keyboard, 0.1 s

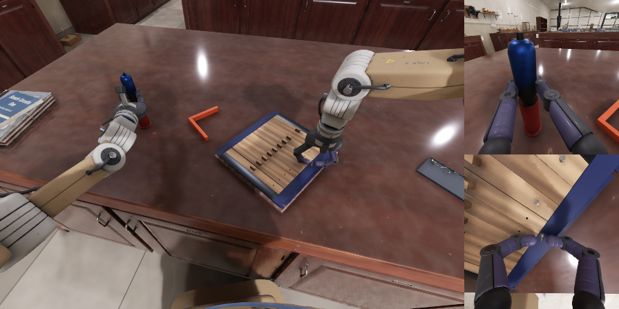R 248 518 388, 0 100 0, 97 0 -26, 14, tips 0 -16 130, 0 15 130. L -310 400 601, -8 9 99, 100 -2 8, 17, tips 0 -9 150, 0 -43 157. Base. Head -8 50. Camera 544, 0 77 64, 100 0 0

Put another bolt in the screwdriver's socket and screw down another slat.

R> f1 x1 L> x15
